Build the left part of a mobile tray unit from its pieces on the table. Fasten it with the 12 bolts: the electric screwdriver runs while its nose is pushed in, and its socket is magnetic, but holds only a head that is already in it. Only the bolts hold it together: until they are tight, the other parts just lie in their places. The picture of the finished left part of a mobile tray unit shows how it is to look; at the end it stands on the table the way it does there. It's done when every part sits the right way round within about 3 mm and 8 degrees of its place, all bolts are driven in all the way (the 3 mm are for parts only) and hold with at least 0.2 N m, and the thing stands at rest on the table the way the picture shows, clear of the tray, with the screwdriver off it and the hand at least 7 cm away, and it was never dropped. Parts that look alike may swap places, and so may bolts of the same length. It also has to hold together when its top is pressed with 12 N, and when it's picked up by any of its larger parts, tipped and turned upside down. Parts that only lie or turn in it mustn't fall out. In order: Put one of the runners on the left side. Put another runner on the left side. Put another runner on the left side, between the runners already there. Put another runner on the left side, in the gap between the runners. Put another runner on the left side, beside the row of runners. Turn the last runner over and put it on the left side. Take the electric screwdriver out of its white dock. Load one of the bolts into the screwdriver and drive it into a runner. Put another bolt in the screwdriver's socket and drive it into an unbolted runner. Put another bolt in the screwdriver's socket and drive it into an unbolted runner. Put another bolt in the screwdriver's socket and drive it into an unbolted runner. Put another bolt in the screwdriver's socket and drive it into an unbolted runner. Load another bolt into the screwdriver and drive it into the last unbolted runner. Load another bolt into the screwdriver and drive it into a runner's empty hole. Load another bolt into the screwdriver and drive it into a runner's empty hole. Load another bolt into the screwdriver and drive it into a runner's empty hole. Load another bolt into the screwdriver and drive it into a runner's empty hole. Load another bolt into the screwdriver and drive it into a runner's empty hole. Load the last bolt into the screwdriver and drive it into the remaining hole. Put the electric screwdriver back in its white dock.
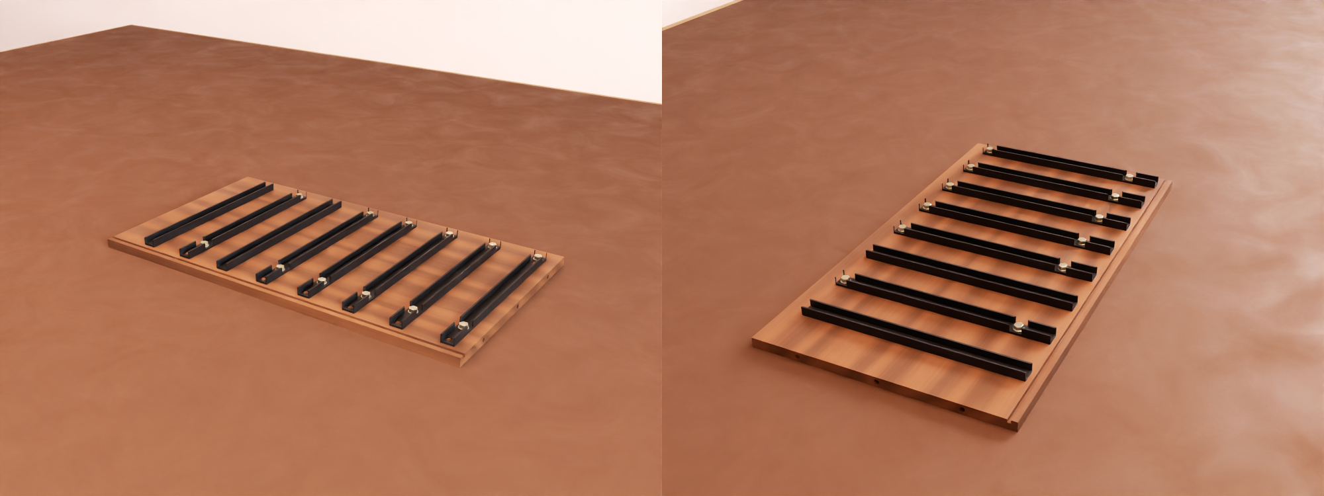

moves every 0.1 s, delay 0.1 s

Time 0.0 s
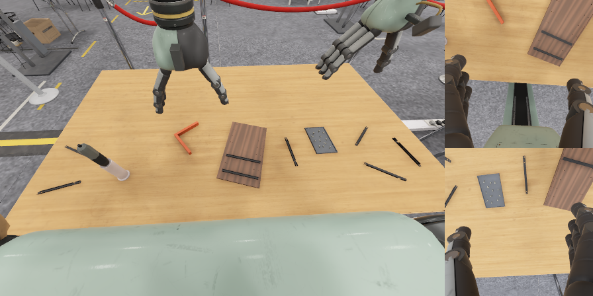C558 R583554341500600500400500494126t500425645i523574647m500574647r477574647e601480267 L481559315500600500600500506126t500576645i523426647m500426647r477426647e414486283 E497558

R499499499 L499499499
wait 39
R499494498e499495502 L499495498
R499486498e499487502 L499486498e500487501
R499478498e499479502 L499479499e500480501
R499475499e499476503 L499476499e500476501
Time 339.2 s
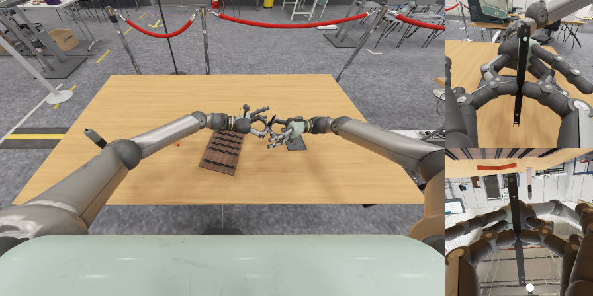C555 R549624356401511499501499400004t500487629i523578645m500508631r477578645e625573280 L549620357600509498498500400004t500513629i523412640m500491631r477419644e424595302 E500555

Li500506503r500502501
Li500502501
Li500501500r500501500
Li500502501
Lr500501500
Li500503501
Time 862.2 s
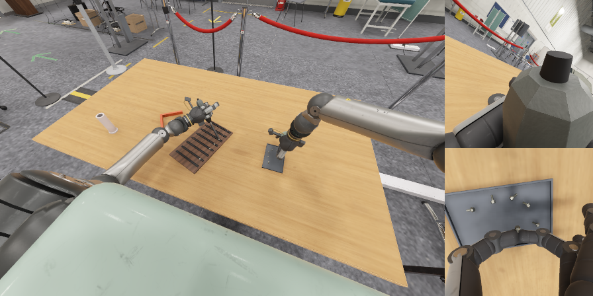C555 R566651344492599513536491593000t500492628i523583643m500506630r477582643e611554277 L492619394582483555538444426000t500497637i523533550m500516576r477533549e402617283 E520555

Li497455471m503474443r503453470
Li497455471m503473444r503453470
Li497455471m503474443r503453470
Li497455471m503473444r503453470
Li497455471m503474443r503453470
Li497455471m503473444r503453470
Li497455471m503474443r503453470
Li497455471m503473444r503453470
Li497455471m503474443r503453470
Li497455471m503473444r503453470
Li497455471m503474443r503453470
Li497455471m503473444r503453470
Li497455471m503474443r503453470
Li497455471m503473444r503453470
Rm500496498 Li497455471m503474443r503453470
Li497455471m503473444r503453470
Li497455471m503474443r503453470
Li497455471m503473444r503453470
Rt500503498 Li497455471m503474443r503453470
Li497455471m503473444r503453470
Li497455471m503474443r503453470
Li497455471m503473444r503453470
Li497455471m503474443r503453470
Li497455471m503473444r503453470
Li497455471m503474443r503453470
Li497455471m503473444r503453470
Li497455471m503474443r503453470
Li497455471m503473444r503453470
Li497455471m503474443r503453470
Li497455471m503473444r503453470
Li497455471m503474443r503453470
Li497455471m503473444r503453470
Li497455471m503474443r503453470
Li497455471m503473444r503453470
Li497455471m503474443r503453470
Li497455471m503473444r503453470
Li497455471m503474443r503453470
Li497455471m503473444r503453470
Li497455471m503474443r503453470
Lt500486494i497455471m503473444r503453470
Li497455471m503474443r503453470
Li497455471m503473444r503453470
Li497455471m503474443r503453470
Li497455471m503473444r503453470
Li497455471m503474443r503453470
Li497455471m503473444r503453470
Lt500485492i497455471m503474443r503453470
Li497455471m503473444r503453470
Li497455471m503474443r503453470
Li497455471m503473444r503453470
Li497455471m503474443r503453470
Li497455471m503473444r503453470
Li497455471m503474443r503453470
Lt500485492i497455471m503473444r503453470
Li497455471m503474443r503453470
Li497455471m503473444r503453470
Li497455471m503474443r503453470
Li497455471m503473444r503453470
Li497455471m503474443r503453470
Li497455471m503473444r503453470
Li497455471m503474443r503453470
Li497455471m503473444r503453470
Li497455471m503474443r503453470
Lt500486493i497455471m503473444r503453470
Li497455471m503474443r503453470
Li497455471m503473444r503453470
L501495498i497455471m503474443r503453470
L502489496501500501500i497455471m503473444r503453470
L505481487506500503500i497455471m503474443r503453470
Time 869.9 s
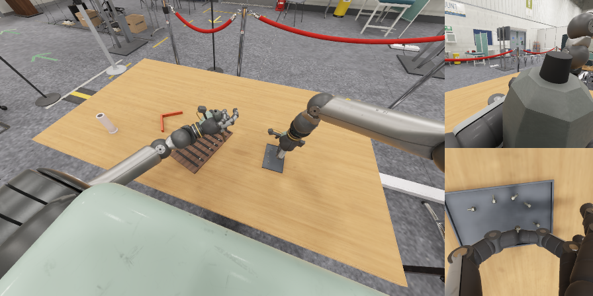C555 R566651345492599512533491594000t500492629i523582643m500506630r477582643e610554278 L513597352589478540543514411000t500496637i523533550m500516576r477533549e391614273 E520555

R484490496499481500500 L532503432530501514500i497455471m503473444r503453470
R479486495499473500500 L531510434531501514500i497455471m503474443r503453470
R475485494498468499500e483483512 L530517435531502514500i497455471m503473444r503453470
R473485494498466499500 L529524440531502514500i497455471m503474443r503453470e508509491
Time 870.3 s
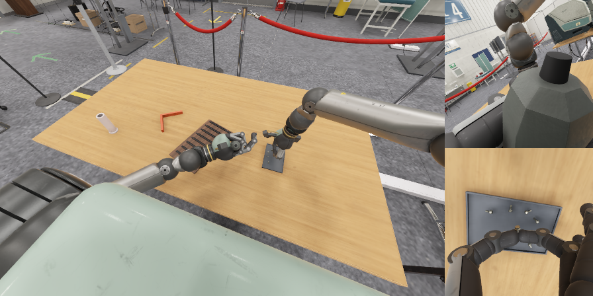C555 R558646343489599507501493600000t500492629i523582643m500506630r477582643e608551280 L527599323594481530535560428000t500497638i523533550m500516576r477533549e391615267 E520555

R473485494498465500500 L527530444531502515500i497455471m503473444r503453470
R473484495498466500500 L526534449531501515500i497455471m503474443r503453470
R472488493497465499500 L526542453531501515500i497455471m503473444r503453470
R472486494498466500500 L521538462528502514500t500485492i497455471m503474443r503453470
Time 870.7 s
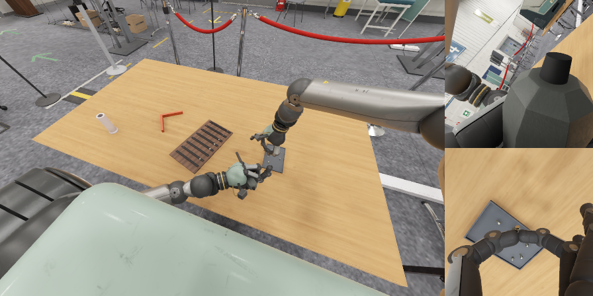C555 R546641341488599498451496587000t500492628i523582643m500506630r477582643e598543286 L540614300597490522518591463000t500497638i523533550m500516576r477533549e396620261 E520555

R472486494498465500500 L515536469525502513500i497455471m503473444r503453470
R473489494498466500500 L509527478519501510500i497455471m503474443r503453470
R471491494498465500500 L506519485513501507500i497455471m503473444r503453470
R472493494498465499500 L503510493508500504500i497455471m503474443r503453470
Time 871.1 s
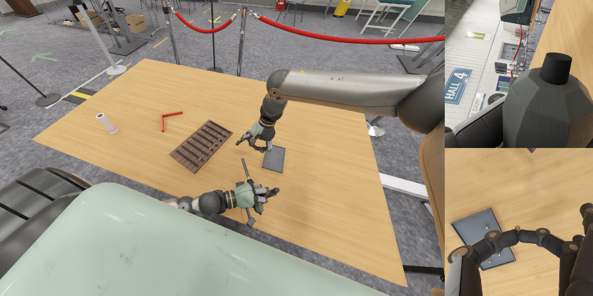C555 R534636338492599489414498551000t500492628i523582643m500506630r477582643e585537291 L546628288598499518502600495000t500497638i523533550m500516576r477533549e400624257 E520555

R473494494498466499500 L502503497503500502500i497455471m503473444r503453470
R474494492498468500500 Li497455471m503474443r503453470
R479495489499472500500e471488502 L500499499500500502500i497455471m503473444r503453470
R485496486499478500500 Li497455471m503474443r503453470
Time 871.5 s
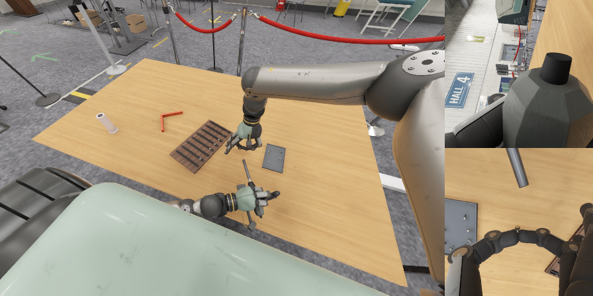C555 R523633335499599484400500503000t500492628i523582643m500506630r477582643e570533294 L546630287598500518501600499000t500497637i523533550m500516576r477533549e402624256 E520555

R491497484499485500500 Li497455471m503473444r503453470
R495498485500491500500 Li497455471m503474443r503453470
R499499488m500496499 Lt500485492i497455471m503473444r503453470
R501499493 Li497455471m503474443r503453470
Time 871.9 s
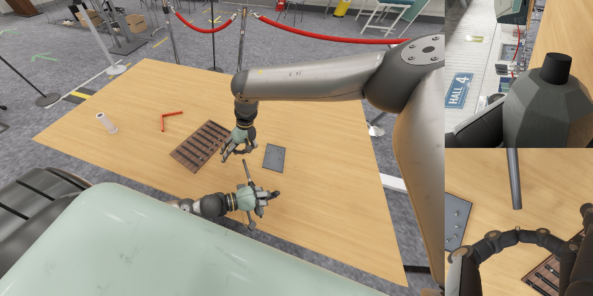C555 R519632329503599484402500483000t500492628i523582643m500506630r477582643e565528294 L546630287598500518500600500000t500497637i523533550m500516576r477533549e401624257 E520555

Li497455471m503473444r503453470
Li497455471m503474443r503453470
Li497455471m503473444r503453470
Rm500497498 Li497455471m503474443r503453470
R501499498 Li497455471m503473444r503453470
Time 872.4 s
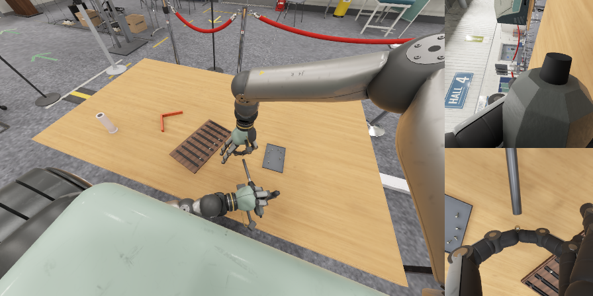C555 R519632329503599484401500483000t500491629i523582643m500505631r477582643e567528294 L546630287598500518500600500000t500496637i523533550m500516576r477533549e401624257 E520555

L501499499i497455471m503474443r503453470
Li497455471m503473444r503453470
Li497455471m503474443r503453470
Lt500486493i497455471m503473444r503453470
Li497455471m503474443r503453470
Li497455471m503473444r503453470
Li497455471m503474443r503453470
Li497455471m503473444r503453470
Li497455471m503474443r503453470
Li497455471m503473444r503453470
Li497455471m503474443r503453470
Li497455471m503473444r503453470
Li497455471m503474443r503453470
Li497455471m503473444r503453470
Li497455471m503474443r503453470
Li497455471m503473444r503453470
Li497455471m503474443r503453470
Li497455471m503473444r503453470
Lt500486494i497455471m503474443r503453470
Li497455471m503473444r503453470
Li497455471m503474443r503453470
Li497455471m503473444r503453470
Li497455471m503474443r503453470
Li497455471m503473444r503453470
Li497455471m503474443r503453470
Li497455471m503473444r503453470
Lt500485492i497455471m503474443r503453470
Li497455471m503473444r503453470
Li497455471m503474443r503453470
Li497455471m503473444r503453470
Li497455471m503474443r503453470
Lt500485492i497455471m503473444r503453470
Li497455471m503474443r503453470
Li497455471m503473444r503453470
Li497455471m503474443r503453470
Li497455471m503473444r503453470
Li497455471m503474443r503453470
Li497455471m503473444r503453470
R500499498500499500500 Li497455471m503474443r503453470
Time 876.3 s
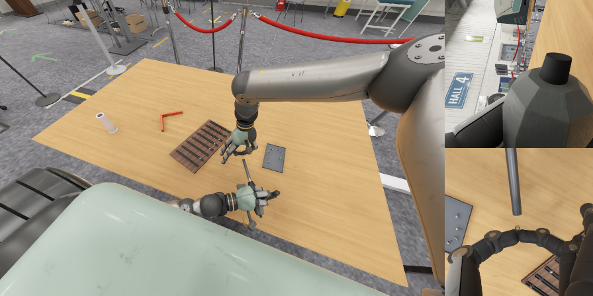C555 R519632328503599484401500483000t500491629i523582643m500506630r477582643e567528294 L546630287598500518500600500000t500496637i523533550m500516576r477533549e401624257 E520555

R500499495499498500500m500497499r500501499 Li497455471m503473444r503453470
R500499492499498500500i500501499 Li497455471m503474443r503453470
R501498491499498500500i500502499r500502499 Li497455471m503473444r503453470
R501498492499498501500m500498499r500502499 Li497455471m503474443r503453470
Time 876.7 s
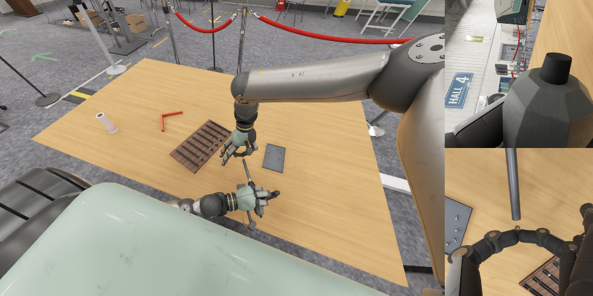C555 R519632326503598483402500481000t500491629i523583643m500506631r477583643e567528294 L546630287598500518500600500000t500496637i523533550m500516576r477533549e401624257 E520555

R501499494i500502499r500502499 Li497455471m503473444r503453470
R501500496 Li497455471m503474443r503453470
R500501496i500501499 Lt500486493i497455471m503473444r503453470
R500501497r500501499 Li497455471m503474443r503453470
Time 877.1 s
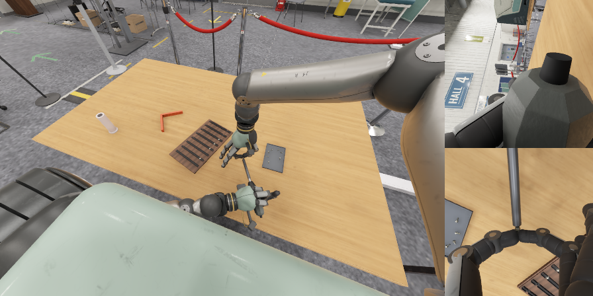C555 R519632325503598482402499479000t500491629i523585642m500506631r477585642e568527294 L546630287598500518500600499000t500496637i523533550m500516576r477533549e401624257 E520555

R500501497501500500500 Li497455471m503473444r503453470
R501501497503500500500i500501500 L501500499500501502500i497455471m503474443r503453470
R501501497505500501500r500501500 L501503499500501507500i497455471m503473444r503453470
R501500497507500501500 L501506500499501513500i497455471m503474443r503453470
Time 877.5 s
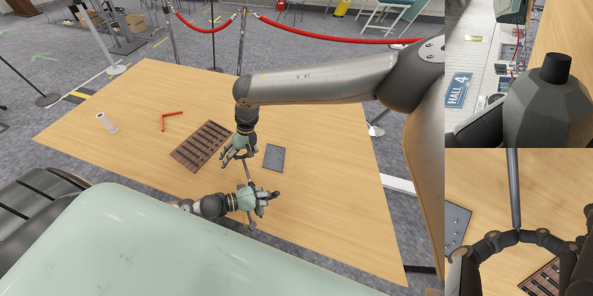C555 R520633324503599485402500479000t500491629i523586641m500506630r477585641e569528293 L547631287598502518498600499000t500496637i523533550m500516576r477533549e401625256 E520555

R501498497509500502500 L501508500498501517500i497455471m503473444r503453470
R500497497509500502500 L500510500497501519500i497455471m503474443r503453470
R500498497505500501500 L499510499497501520500i497455471m503473445r503453470
L498511499497501520500i497455471m503474443r503453470
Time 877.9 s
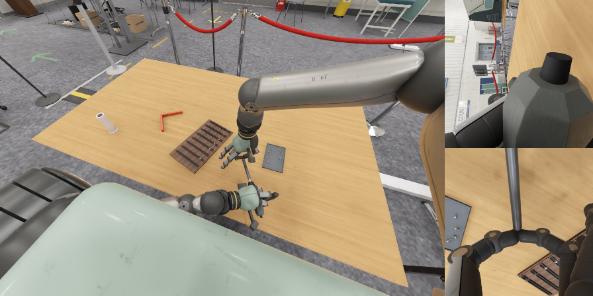C555 R519632324501600496402500479000t500491629i523586641m500506631r477586641e575527292 L546635287595526518474597495000t500496637i523533550m500516576r477533549e402625260 E520555

R500499499501500500500 L497511499497501520500i497455471m503473445r503453470
L497510498496501520500i497455471m503474443r503453470
R500499498 L496510497496501521500i497455471m503473445r503453470
L496509497496501520500i497455471m503474443r503453470
